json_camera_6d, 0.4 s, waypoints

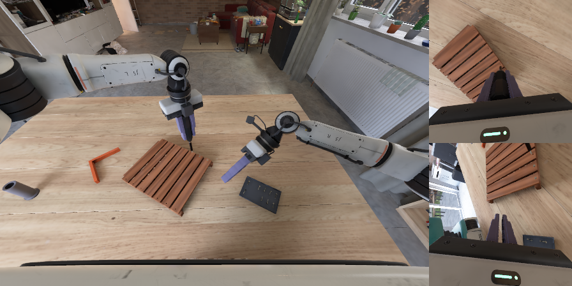R 43 120 498, -64 69 34, 48 2 88, 9. L -104 -35 570, 0 64 76, 82 -44 37, 29. Base. Head 0 50. Camera 581, 0 -64 -77
{"right": {"position": [0.043, 0.120, 0.498], "rotation": [-0.594, -0.727, 0.345, 0.483, 0.021, 0.876], "gripper": 0.009}, "left": {"position": [-0.104, -0.035, 0.570], "rotation": [-0.568, -0.629, 0.531, 0.823, -0.435, 0.366], "gripper": 0.029}, "base": [0.000, 0.000, 0.000], "head": [-0.001, 0.873]}

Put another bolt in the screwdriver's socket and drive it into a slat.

{"right": {"position": [0.086, 0.123, 0.502], "rotation": [-0.162, -0.645, 0.747, 0.922, 0.172, 0.348], "gripper": 0.009}, "left": {"position": [-0.104, -0.036, 0.569], "rotation": [-0.569, -0.629, 0.530, 0.823, -0.435, 0.366], "gripper": 0.000}, "base": [0.000, 0.000, 0.000], "head": [-0.001, 0.874]}
